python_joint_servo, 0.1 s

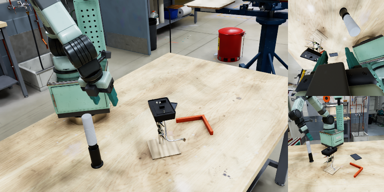R joints 7 34 34 104 -2 63 47, 372 153 278, -35 15 -92, -37 -93 -1, 58. Camera 1174 269 727, -87 2 -49, 7 99 -9
arm.servo_j([0.115, 0.586, 0.587, 1.810, -0.026, 1.100, 0.828])
arm.gripper.move(0.058)

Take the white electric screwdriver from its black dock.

arm.servo_j([0.128, 0.455, 0.530, 1.984, -0.140, 0.894, 0.828])
